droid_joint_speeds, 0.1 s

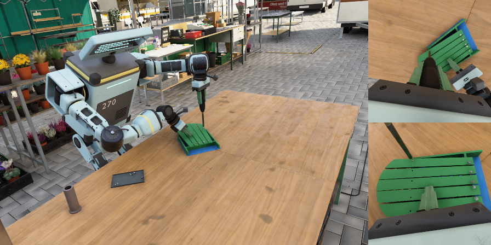R joints 85 4 -79 93 -139 63 24, 479 164 807, 31 54 -78, 87 -49 0, 0. L joints 112 52 -72 105 -90 103 53, 502 276 966, 0 -1 -100, 0 -100 1, 33. Torso joints 389. Base. Camera 1285 -902 1484, -56 72 -41, 81 58 -9

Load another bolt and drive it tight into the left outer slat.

[0.00, 0.00, 0.00, 0.00, 0.00, 0.00, 0.00, 1.00, -0.01, 0.00, -0.01, 0.01, -0.01, -0.01, 0.00, 1.00, 0.000, 0.000, 0.000, 0.00]
